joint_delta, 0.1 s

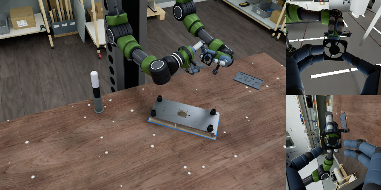R joints 6 13 85 107 -94 96, 548 -35 1067, 3 91 -40, 5 -41 -91, 44, tips 0 -31 129, 12 30 131, -12 30 130. L joints -2 6 73 124 -56 162, 547 -1 1058, -4 -92 39, 100 -1 7, 36, tips 0 27 128, 12 -26 130, -12 -27 130. Torso joints 700. Base. Camera 1125 -775 1683, -59 44 -68, 58 81 2

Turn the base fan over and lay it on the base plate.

R494501493503503494499t500500500i500501500m500500500 L500499501501501500485t500496498i500503499m500504499 B500500500
